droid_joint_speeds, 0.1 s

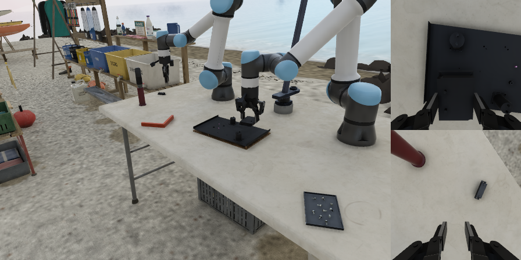R joints -69 -13 135 121 90 -30, 305 -689 130, 0 1 -100, -63 -77 -1, 33. L joints 34 6 126 131 90 -130, 344 68 85, -1 1 -100, 28 -96 -1, 58. Camera 1263 898 590, -54 -73 -41, -79 61 -6

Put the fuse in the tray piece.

[-0.22, 0.48, -0.39, 0.10, 0.00, 0.58, 0.61, 0.11, 0.27, -0.03, 0.26, 0.02, -0.17, 0.43]
